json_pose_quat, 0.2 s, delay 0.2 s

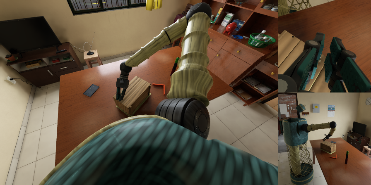R 467 -264 199, -26 65 -71, 93 37 0, 13. Base. Head -50 54. Camera 98 -57 818, 38 -45 -81, -76 -65 0
{"arm": {"position": [0.467, -0.264, 0.199], "rotation": [0.315, -0.519, -0.766, -0.214], "gripper": 0.013}, "base": [0.000, 0.000, 0.000], "head": [-0.865, 0.942]}

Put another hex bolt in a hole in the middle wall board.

{"arm": {"position": [0.465, -0.261, 0.195]}}
